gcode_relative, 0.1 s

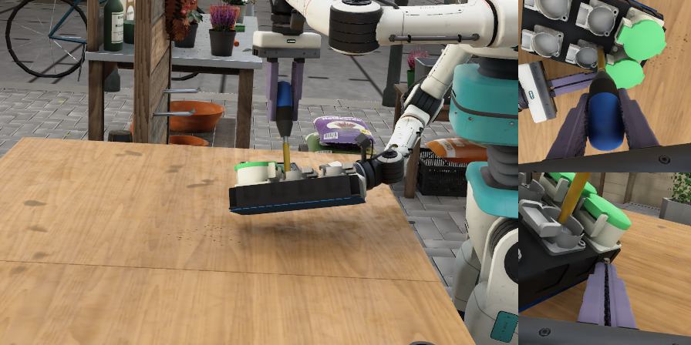R 471 62 814, 86 47 -22, 48 -88 1, 3. L 483 68 996, -1 4 -100, 90 43 1, 36. Base. Camera 337 1789 1363, 10 -96 -27, -99 -12 6

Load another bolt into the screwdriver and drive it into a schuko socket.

T1 G91 G1 X-0.3 Y0.1 Z-1.0 A-0.1 B-0.1 C-0.1 S0.0
T2 G91 G1 X-0.4 Y0.7 Z-1.0 A-0.1 B-0.1 C-0.2 S0.3
